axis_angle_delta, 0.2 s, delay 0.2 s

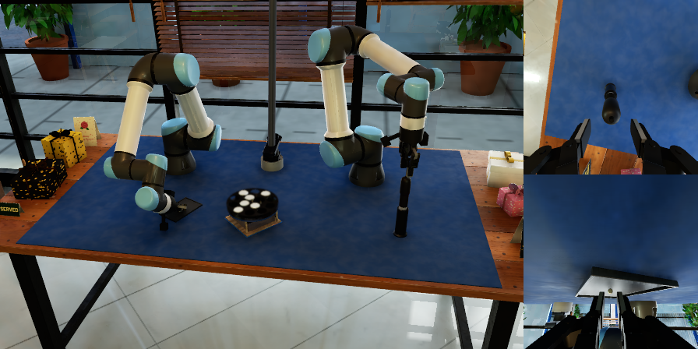R 429 -299 790, -77 5 -63, -6 -100 0, 17. L 449 542 1036, -1 -1 -100, -97 -26 1, 55. Camera 2000 385 1867, -85 -19 -49, -19 98 -4

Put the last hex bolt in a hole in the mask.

right position: 0.0 0.0 -0.3; rotation: -0.08 -0.99 0.15 0.2; gripper: 0.0
left position: 0.0 0.0 0.0
